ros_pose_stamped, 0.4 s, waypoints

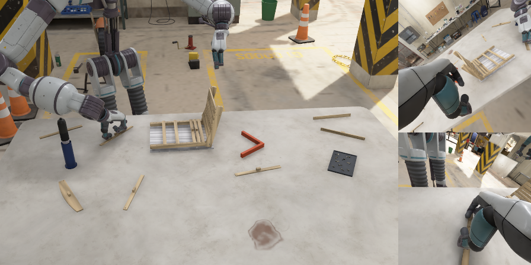R 365 -255 2, -13 2 -99, -16 99 4, 17, tips 24 32 133, 26 85 136, 9 54 93. L 482 253 236, 0 0 -100, -77 64 0, 15, tips 24 -33 133, 26 -82 135, 9 -55 93. Base. Camera 1740 -898 966, -65 54 -54, 64 77 0
right_pose: {position: {x: 0.3650, y: -0.2554, z: 0.0023}, orientation: {x: 0.081, y: -0.994, z: -0.016, w: 0.066}}
right_gripper: {position: 0.0171}
right_thumb: {thumb_x: 0.0241, thumb_y: 0.0321, thumb_z: 0.1333}
right_index: {index_x: 0.0259, index_y: 0.0848, index_z: 0.1356}
right_middle: {middle_x: 0.0088, middle_y: 0.0543, middle_z: 0.0931}
left_pose: {position: {x: 0.4815, y: 0.2531, z: 0.2356}, orientation: {x: -0.425, y: 0.905, z: 0.000, w: 0.001}}
left_gripper: {position: 0.0147}
left_thumb: {thumb_x: 0.0242, thumb_y: -0.0333, thumb_z: 0.1330}
left_index: {index_x: 0.0259, index_y: -0.0823, index_z: 0.1349}
left_middle: {middle_x: 0.0087, middle_y: -0.0546, middle_z: 0.0929}
base: {forward: 0.0000, left: 0.0000, turn_left: 0.000}

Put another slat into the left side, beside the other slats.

right_pose: {position: {x: 0.3856, y: -0.2498, z: 0.0171}, orientation: {x: 0.081, y: -0.995, z: -0.016, w: 0.064}}
right_gripper: {position: 0.0172}
right_thumb: {thumb_x: 0.0242, thumb_y: 0.0319, thumb_z: 0.1333}
right_middle: {middle_x: 0.0088, middle_y: 0.0543, middle_z: 0.0932}
left_pose: {position: {x: 0.4815, y: 0.2531, z: 0.2355}, orientation: {x: -0.425, y: 0.905, z: 0.000, w: 0.000}}
left_thumb: {thumb_x: 0.0241, thumb_y: -0.0335, thumb_z: 0.1330}
left_middle: {middle_x: 0.0087, middle_y: -0.0546, middle_z: 0.0930}
